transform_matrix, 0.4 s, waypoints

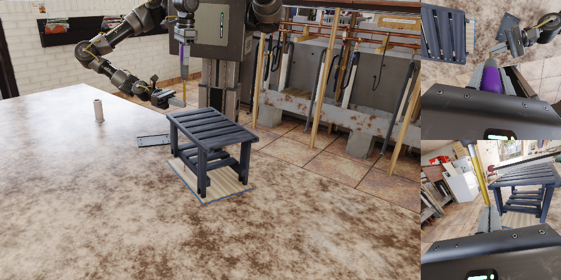R 367 0 182, 17 98 -9, 99 -17 0, 2. L 367 8 360, 2 -3 -100, -71 -71 0, 33. Base. Camera 1478 518 624, -85 -30 -44, -35 94 3
right matrix: 0.020 0.985 0.170 0.367 0.090 -0.171 0.981 0.000 0.996 -0.004 -0.093 0.182; gripper: 0.002
left matrix: 0.705 -0.709 0.025 0.367 -0.709 -0.705 -0.030 0.008 0.039 0.004 -0.999 0.360; gripper: 0.033
base: 0.000 0.000 0.000

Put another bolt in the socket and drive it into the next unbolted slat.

right matrix: 0.018 0.985 0.170 0.367 0.081 -0.171 0.982 0.000 0.997 -0.004 -0.083 0.184; gripper: 0.000
left matrix: 0.705 -0.709 0.025 0.368 -0.709 -0.705 -0.031 0.009 0.039 0.004 -0.999 0.353; gripper: 0.000
